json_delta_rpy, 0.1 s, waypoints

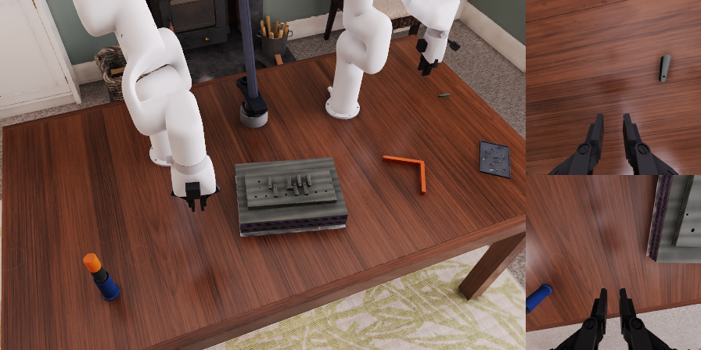R 443 -310 962, 0 -1 -100, 24 97 -1, 16. L 39 681 842, 0 0 -100, 98 -17 0, 26. Camera 1114 -387 1861, -60 23 -77, 35 94 1

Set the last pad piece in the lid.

{"right": {"position": {"x": -0.6, "y": -0.3, "z": 0.1}, "rotation": {"roll": 0.6, "pitch": -0.3, "yaw": -0.1}}, "left": {"position": {"x": 4.0, "y": 4.9, "z": -6.0}, "rotation": {"roll": -0.2, "pitch": 0.5, "yaw": -9.6}}}
